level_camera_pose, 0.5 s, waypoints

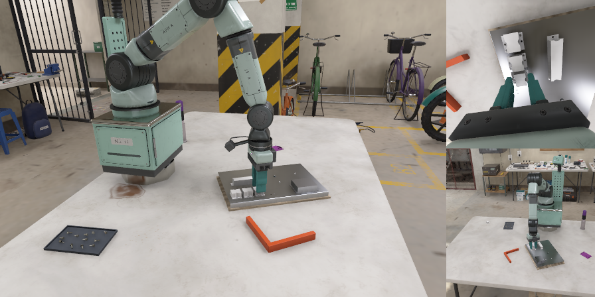R 98 461 837, 0 100 0, -19 0 98, 31. Camera 1271, -1 37 93, 100 2 0
R525615459500600500481500598031

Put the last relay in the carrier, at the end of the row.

R511604449500600500476500597031
